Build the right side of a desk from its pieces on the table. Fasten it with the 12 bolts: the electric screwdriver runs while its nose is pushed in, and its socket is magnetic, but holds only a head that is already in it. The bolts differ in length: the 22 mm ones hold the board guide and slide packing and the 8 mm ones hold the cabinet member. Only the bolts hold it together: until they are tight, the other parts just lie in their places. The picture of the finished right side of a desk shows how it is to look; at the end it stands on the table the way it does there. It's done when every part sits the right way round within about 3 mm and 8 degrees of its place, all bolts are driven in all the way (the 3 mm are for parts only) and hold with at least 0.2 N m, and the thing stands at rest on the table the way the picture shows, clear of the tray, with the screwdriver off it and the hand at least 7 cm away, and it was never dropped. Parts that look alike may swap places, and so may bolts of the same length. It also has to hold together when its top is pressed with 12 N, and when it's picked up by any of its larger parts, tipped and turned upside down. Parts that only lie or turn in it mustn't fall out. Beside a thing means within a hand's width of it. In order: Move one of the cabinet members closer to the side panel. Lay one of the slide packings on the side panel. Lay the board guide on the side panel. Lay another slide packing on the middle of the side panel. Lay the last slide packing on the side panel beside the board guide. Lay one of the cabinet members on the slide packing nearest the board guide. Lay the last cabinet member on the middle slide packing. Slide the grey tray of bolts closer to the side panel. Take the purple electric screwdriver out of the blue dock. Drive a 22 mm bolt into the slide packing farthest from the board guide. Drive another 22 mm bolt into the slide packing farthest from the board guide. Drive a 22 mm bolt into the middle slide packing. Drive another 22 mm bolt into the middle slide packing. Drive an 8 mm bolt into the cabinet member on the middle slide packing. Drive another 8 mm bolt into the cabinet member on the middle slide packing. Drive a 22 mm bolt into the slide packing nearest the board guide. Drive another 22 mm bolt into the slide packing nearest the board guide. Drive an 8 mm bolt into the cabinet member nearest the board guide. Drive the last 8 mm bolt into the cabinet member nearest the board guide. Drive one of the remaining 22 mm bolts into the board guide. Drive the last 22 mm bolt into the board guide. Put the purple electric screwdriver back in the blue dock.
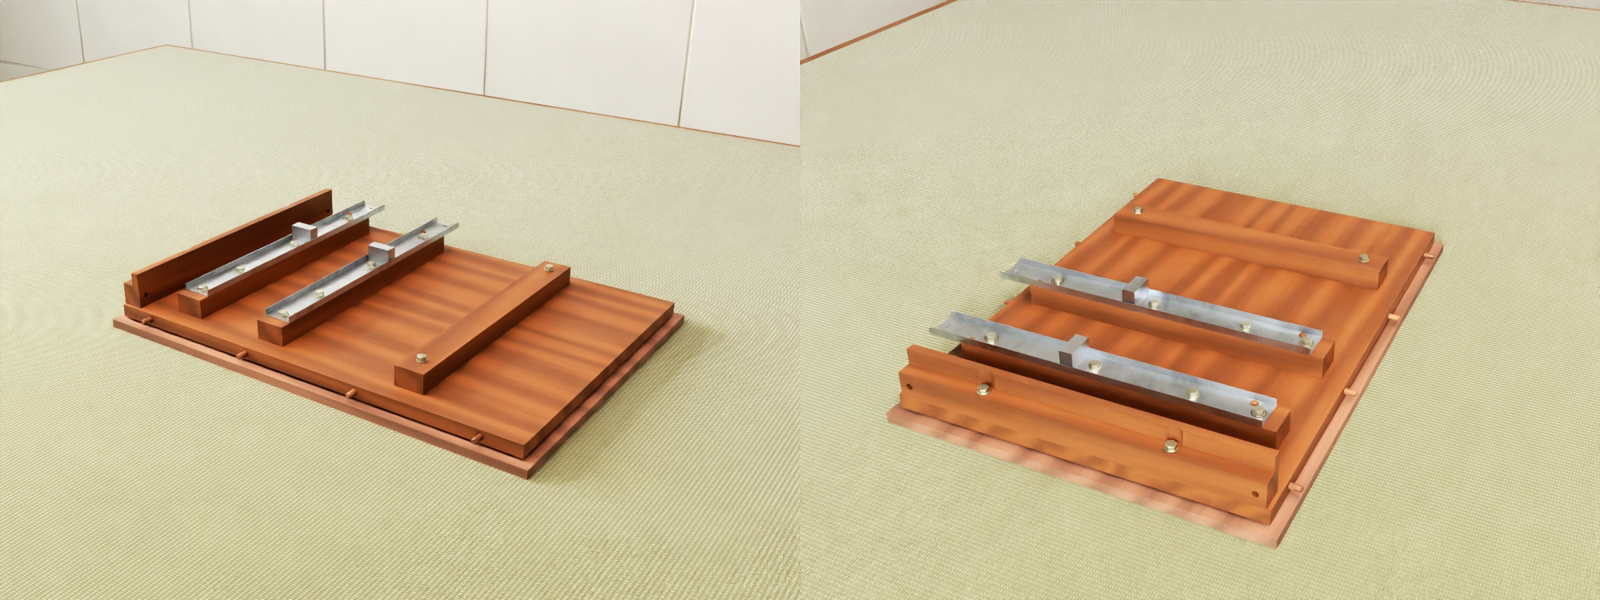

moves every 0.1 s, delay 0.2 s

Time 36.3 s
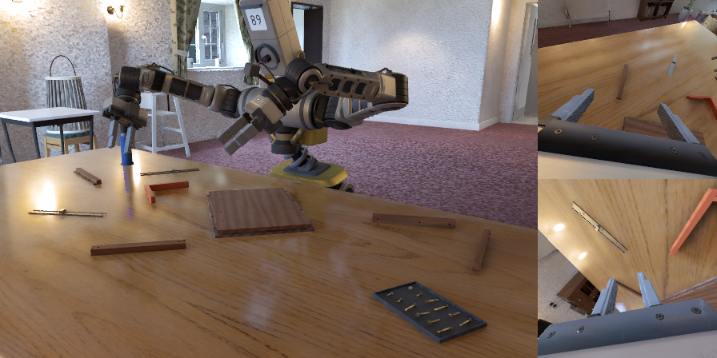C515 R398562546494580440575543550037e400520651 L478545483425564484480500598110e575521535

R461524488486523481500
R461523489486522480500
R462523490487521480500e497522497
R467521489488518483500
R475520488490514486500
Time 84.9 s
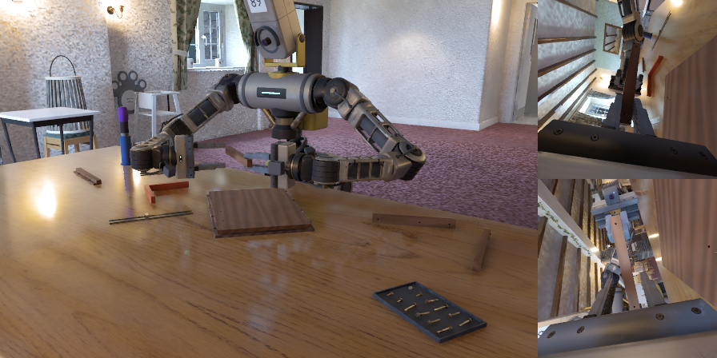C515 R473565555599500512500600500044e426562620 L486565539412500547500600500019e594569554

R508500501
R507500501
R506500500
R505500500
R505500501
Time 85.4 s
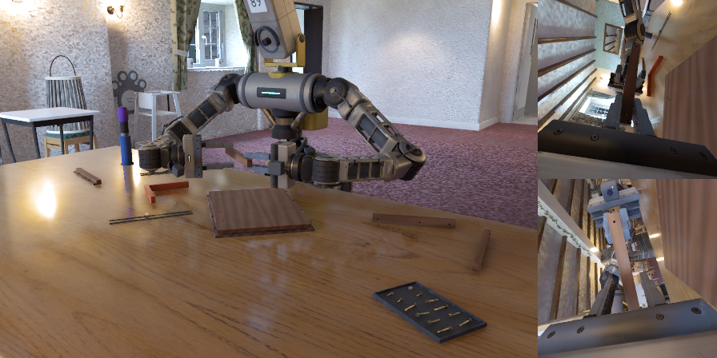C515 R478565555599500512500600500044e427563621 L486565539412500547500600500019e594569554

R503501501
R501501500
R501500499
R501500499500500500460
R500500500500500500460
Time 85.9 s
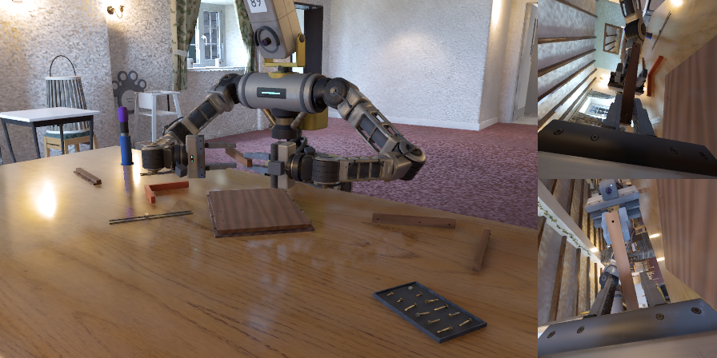C515 R479565556599500513500600500044e427564621 L486565539412500547500600500019e594569554

R500500500500500500464
hold
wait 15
L500500500500500500519
hold
hold
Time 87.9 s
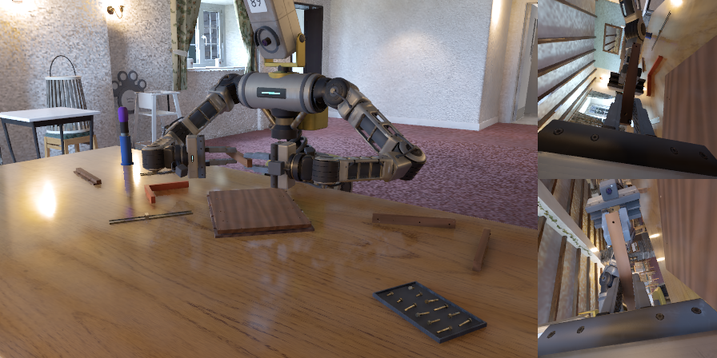C515 R480565555599500512500600500019e427564621 L486565539412500547500600500019e594569554

hold
L501500499
L504500498
L508500496
L513501493e504503506
L519501491
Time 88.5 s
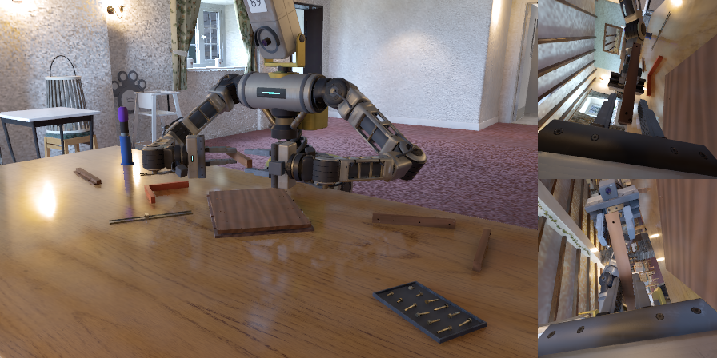C515 R480565555599500512500600500019e427564621 L488565539412500547500600500038e595568554

L524501489e508503509
R500500500499500501500 L528501487e508504510
R501501500495500503500 L528500488
R502503499491499505500 L524499489e506501506
R504505497485498509500 L518500493
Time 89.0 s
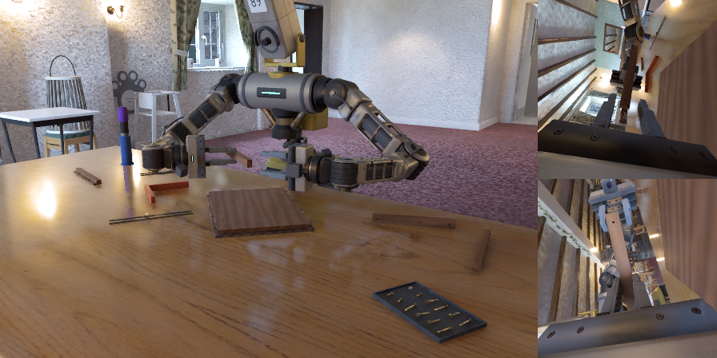C515 R480565555599501512499600499019e427564621 L500565533412500547500600500038e600569559

R505506495480496513500e498486493 L512501496e501504505
R505507494476495515500
R505510493473493517500 L501500500
R505511493473491518500
R505510493474489517500
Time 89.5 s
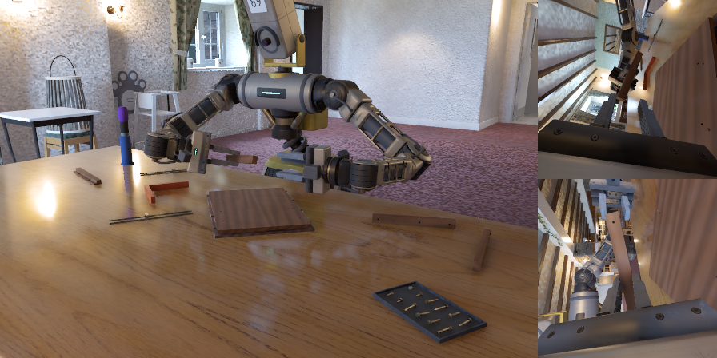C515 R482569553595527514480591463019e426557617 L507565530412500547500600500038e600571560

R505509494475488517500e501483492
R505509494475486518500
R505509494477484518500
R505508493479482518500
R503507493480481518500
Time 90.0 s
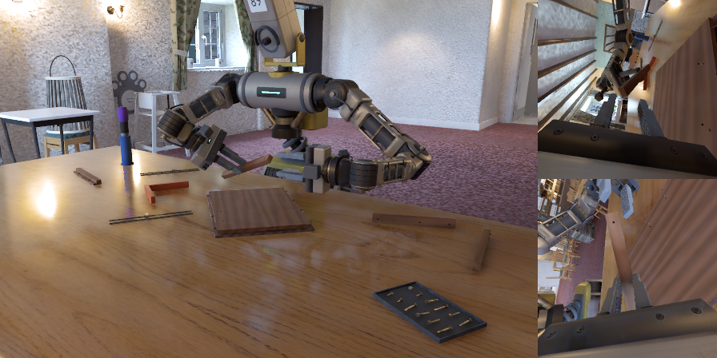C515 R485574550577563512470552420019e428549612 L507565530412500547500600500038e600570561

R503508494481479518500
R503508493483478518500
R503508492485479518500e513482489
R502509493488480517500
R502509495490483513500
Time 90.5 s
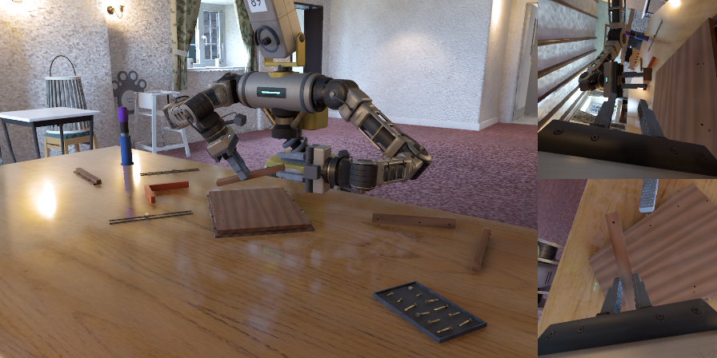C515 R487578546546588509495513401019e435540606 L507565530412500547500600500038e600570561

R502509496493488509500
R501508498496493506500
R500506499499497503500
R500504500
hold
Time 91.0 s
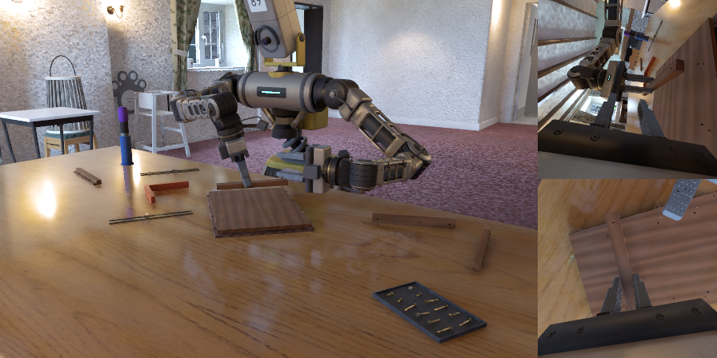C515 R488583544526596505518500402019e439538604 L507565530412500547500600500038e600570561

hold
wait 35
R500500501
R499501504
R498503507
R498504509500499500500
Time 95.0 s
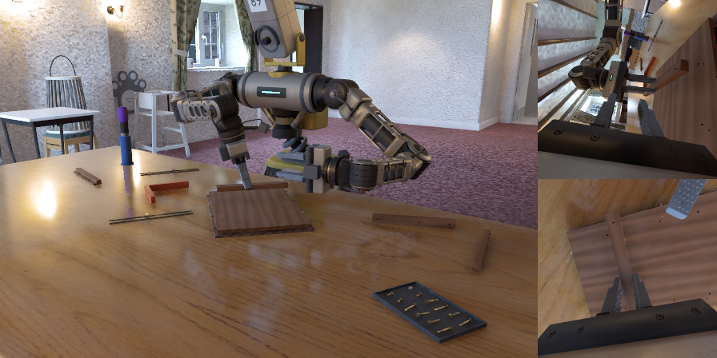C515 R487584544526596505518500402019e438538604 L507565530412500547500600500038e600570561

R498506510
R498508509
R498508506
R499508503
R499507501
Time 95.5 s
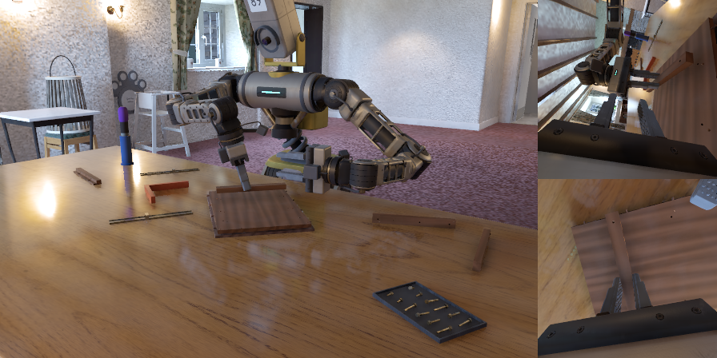C515 R486587549526596505519500402019e434541607 L507565530412500547500600500038e600570561

R499506500
R500505500
R500504500
R500502500
R500502500
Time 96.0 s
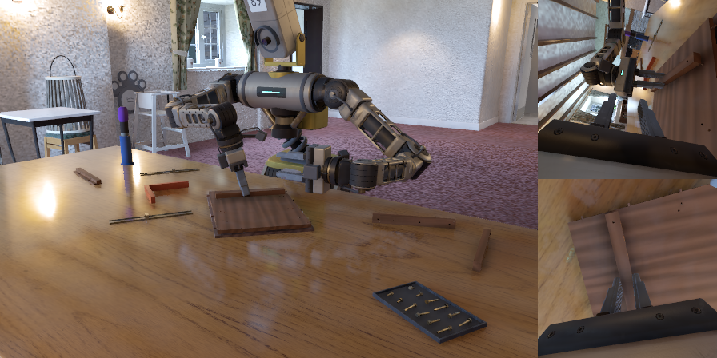C515 R486591549526596505519500402019e434543607 L507565530412500547500600500038e600570561

R500502500
R500502500
R500501501
R500501501
R500501500
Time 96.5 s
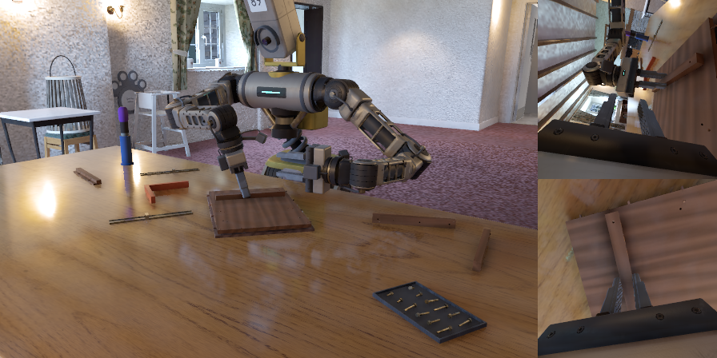C515 R486592549526596505519500402019e434543607 L507565530412500547500600500038e600570561

R500501500
R500502500
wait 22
R500501500
hold
R500500500500500500514
R500500500500500500510
hold
hold
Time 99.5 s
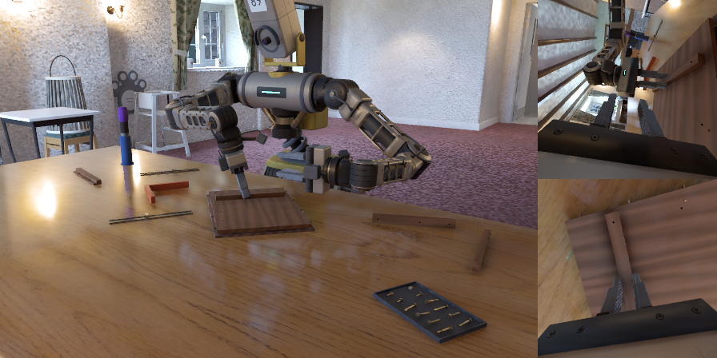C515 R486592549525597505519500402033e434543607 L507565530412500547500600500038e600570561

R500499500
R500498500
R499495500
R499490499
R500485499
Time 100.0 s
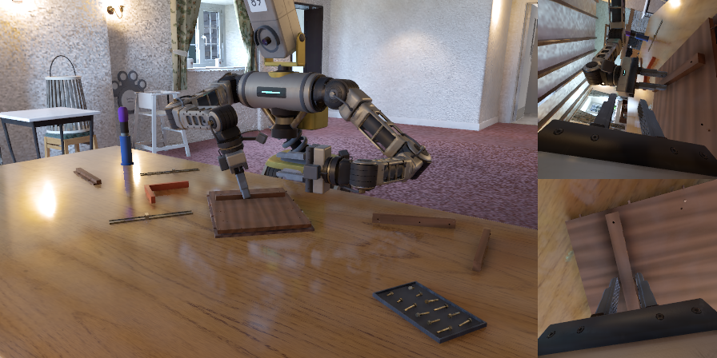C515 R486591549525597505519500402029e433543607 L507565530412500547500600500038e600570561

R501482500e498488498
R501482501
R500486501
R500491501
R500497500
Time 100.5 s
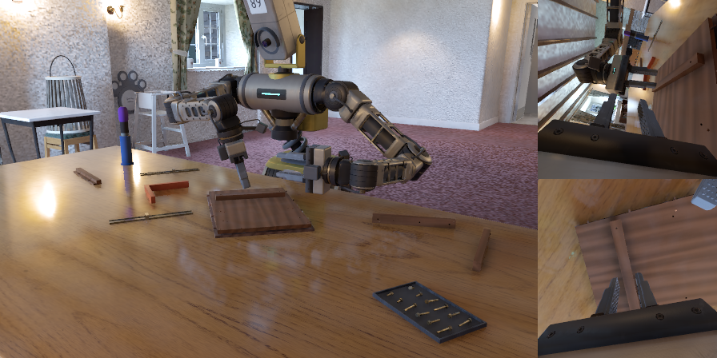C515 R486583549525597505519500402029e433538607 L507565530412500547500600500038e601571560

hold
hold
hold
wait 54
R498500502
R494500505500501500500
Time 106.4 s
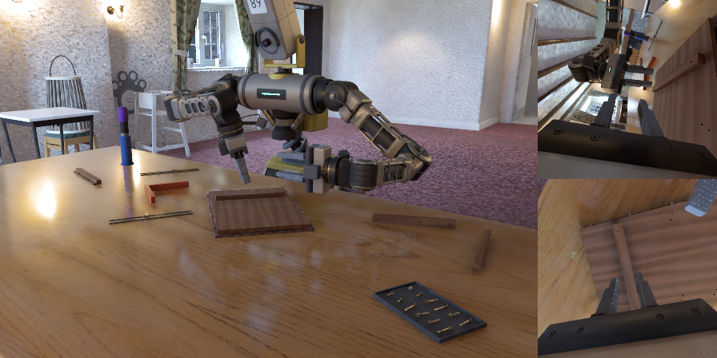C515 R486581549525597505519500402029e433538606 L507565530412500547500600500038e601571560

R488500508500503500500
R480500513501505501500
R472501518502506502500
R465501523502508503500
R460502526502509503500
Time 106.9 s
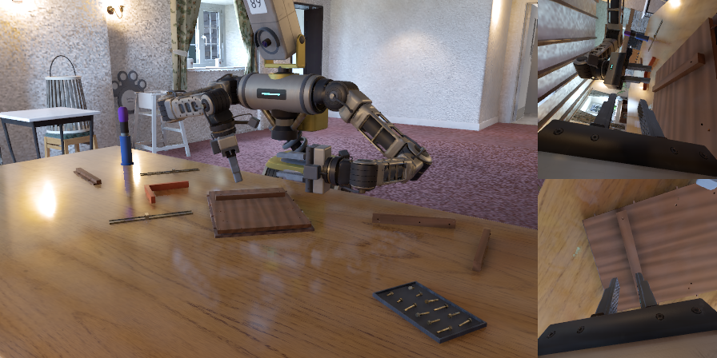C515 R477582555524597504512502401029e424539612 L507565530412500547500600500038e601571560

R457503526502509502500e468499532
R457503525502509502500
R458503525502509503500
R460503525502509503505
R460502526502509502500
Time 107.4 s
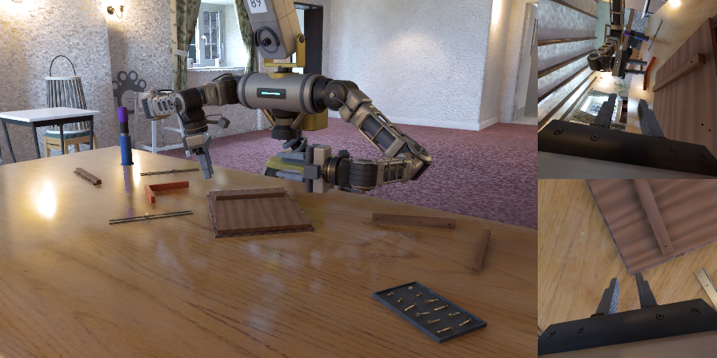C515 R454583569520598503494505400029e408539629 L507565530412500547500600500038e601571560

R460501527502509502503
R461500527502509503500
R462499526501509503506e486494535
R461499525501510503500
R460499525501510503504
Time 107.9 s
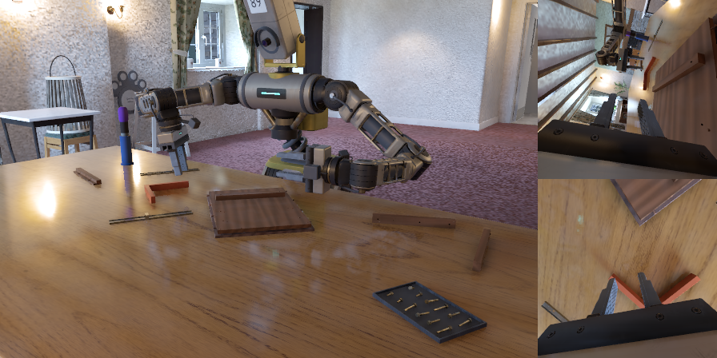C515 R433583583516599502477506403043e398538649 L507565530412500547500600500038e601571560

R461499524501509502500
R461500524501509502500
R459501525501509503500
R457502526501509503500
R457501525501510502500e499493528
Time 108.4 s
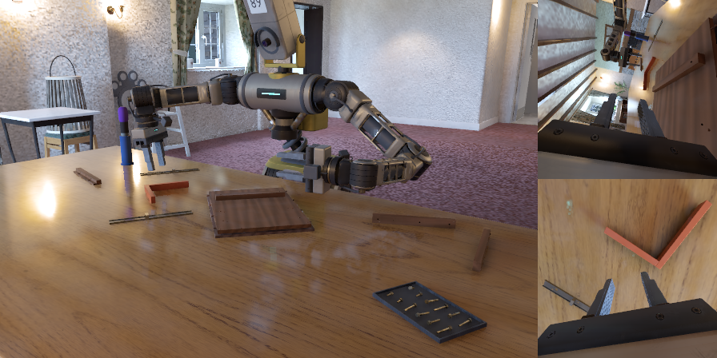C515 R411583597512599501459506409047e394537667 L507565530412500547500600500038e601571560

R458500525501510502500
R458500525501509503500
R458501526501509503500
R459502527500509503500
R459502527500510503500
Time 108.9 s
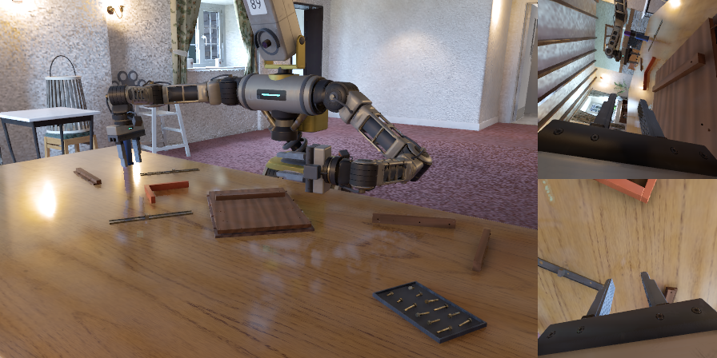C515 R387584611508600501443505418047e395535681 L507565530412500547500600500038e601571560

R458502526500510502500
R458501525500509502500e502495510
R457500524500509503500
R460499523500509503500
R467500521500508502500
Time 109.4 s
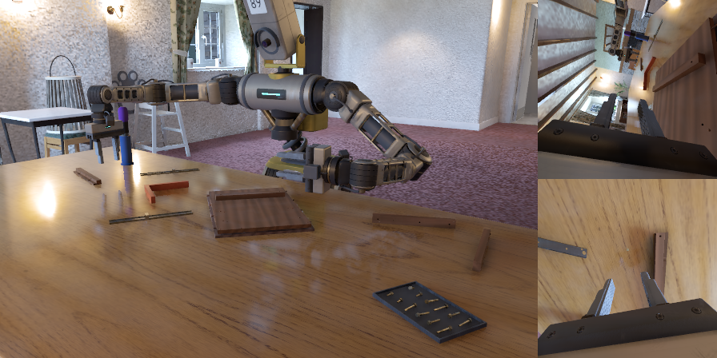C515 R364584625503600500429502429047e396533689 L507565530412500547500600500038e601571560

R474501517500507502500
R482501512500505502500
R490501507
R496500503
R499500501
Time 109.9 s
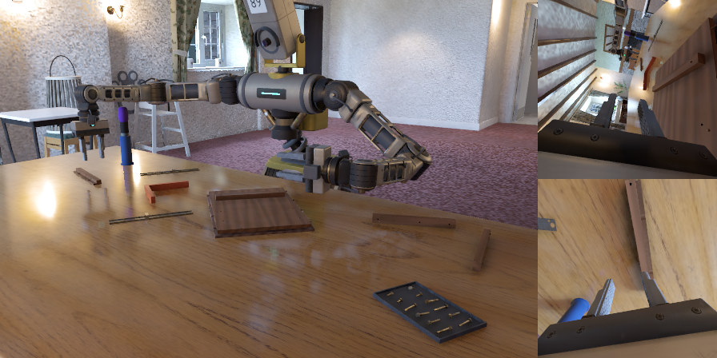C515 R351585633501600499422500437047e396533690 L507565530412500547500600500038e601571560

hold
R500500500
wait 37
R501500496
R502501491
R504500482
R505499474
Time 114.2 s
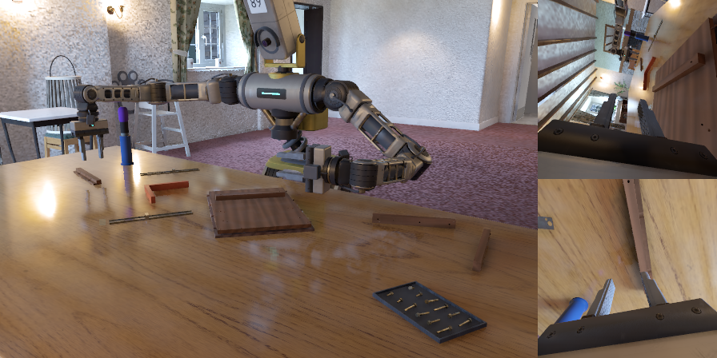C515 R351585632501600499422500437047e396533688 L507565530412500547500600500038e601571560

R506499468
R507501465
R507503469
R505505477
R503506486
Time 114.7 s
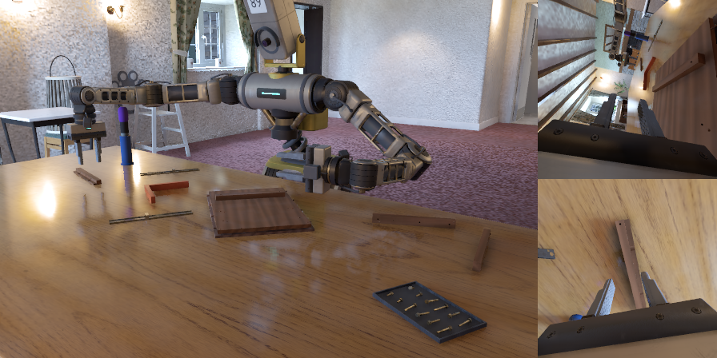C515 R355585615501600500422500437047e394535676 L507565530412500547500600500038e601571560

R501505494
R500503498
hold
hold
hold
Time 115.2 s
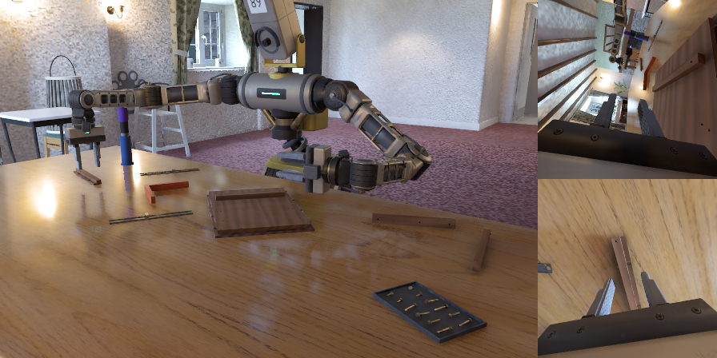C515 R355587612500600499422500437047e394536672 L507565530412500547500600500038e601571560

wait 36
R500502500
R501506500
R501509500e500499500
R500512500
R500514500
R501514501
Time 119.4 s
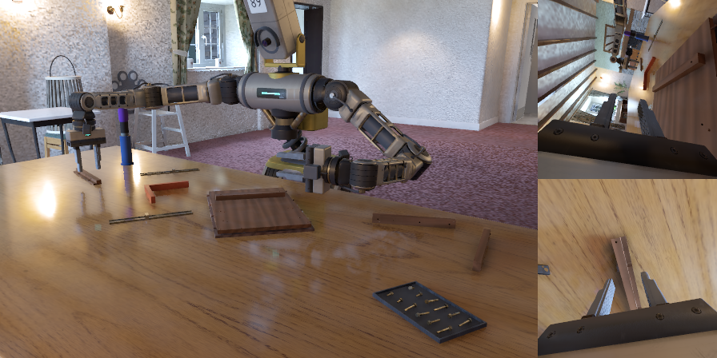C515 R356590612500600499422500437047e394536673 L507565530412500547500600500038e600570561

R501511500
R500507500
R500505499
R500503500
R500502500
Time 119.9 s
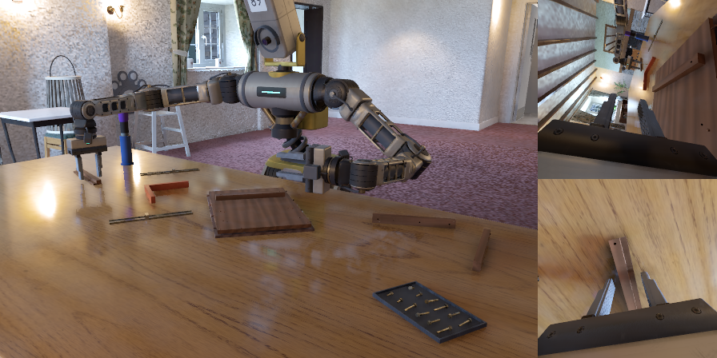C515 R356596612500600499422500437047e395538673 L507565530412500547500600500038e600570561

hold
R500501500
R501500500500500500460
R500500500500500500460
R500500500500500500460
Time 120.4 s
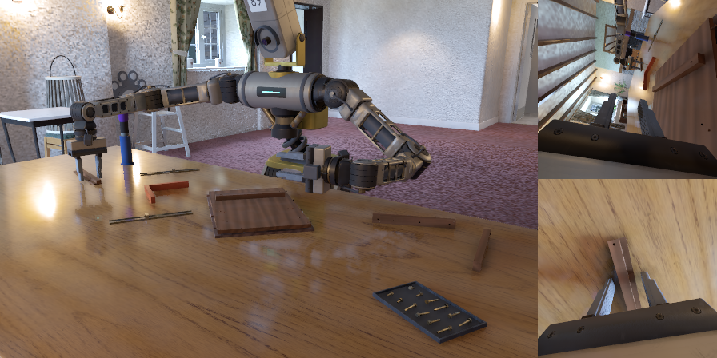C515 R356597612500600499422500437047e395538673 L507565530412500547500600500038e600570561

R500500500500500500490
R500500500500500500490
R500500500500500500490
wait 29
R500497501 L498499500497500501500
R500494501 L496499501493500502500
R502488499500499500500 L492497503486499503500
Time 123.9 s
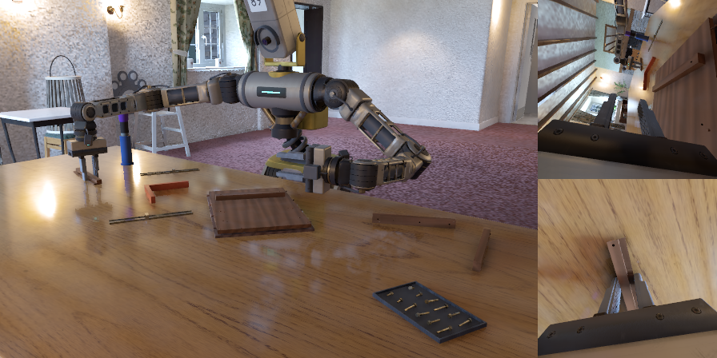C515 R356596612500600500422500437024e395538673 L507565530412500547499600499038e600570560

R505484497500496499500 L489495505479499505500
R515481494499490497500 L486494507473500506500
R525480490498484495500 L484493507468500506500
R533483486498478493500 L484491508466500507500
R539487482497473491500 L484491508466502507500
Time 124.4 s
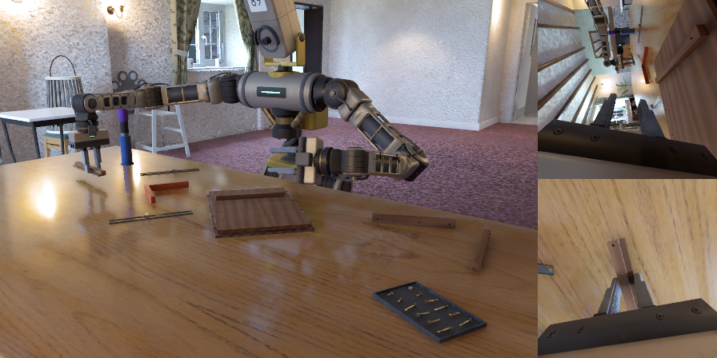C515 R362588609504600498432502427024e394536674 L500562533411512544491590457038e598571560

R543489479495470490500 L484493508467503506500
R545489479494469490500e500499492 L484493508467504506500e494497490
R547488480493469490500 L485493508467505505500
R546485479491470490500 L485493508467506504500
R546485479490470490500 L485493508467508504500
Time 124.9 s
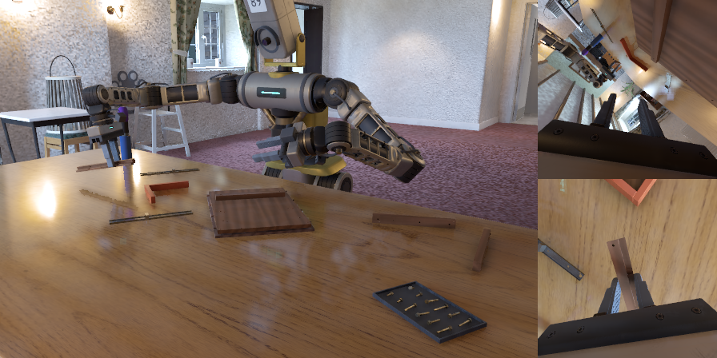C515 R386581599523597497482501402024e394536669 L491558537411528537478545413038e594571555

R546486479489470491500 L484494508467509504500
R547485478487471491500 L483493507467509503500
R547484478486472491500e502501483 L484492507468510502500
R547484479485472491500 L485491508468511502500
R548485479484472492500 L485492508468512501500
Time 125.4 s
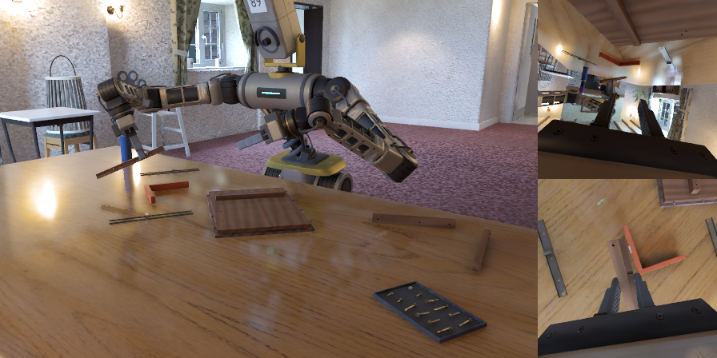C515 R412573587542590494535478409024e395537660 L482554542415544529461484409038e586569548

R548486479483473492500 L484492509469514501500
R546486480482474491500 L484492508469515500500
R545487480481475491500 L484492508469515499500
R545487479480476492500e509507477 L484491507470516499500
R541487480481478493500 L485492506471517498500
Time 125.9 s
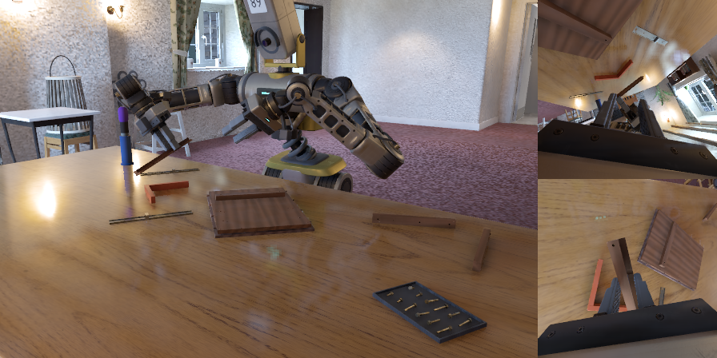C515 R438565576559580492567445450024e399542649 L474549546421558520441439447038e573563539

R535488483483481494500 L486494506472517498500
R526491488488486495500 L486497507476515498500
R517493492492492497500 L486500507480513498500
R509497496496496498500 L486504506486509498500
L487507505492505499500
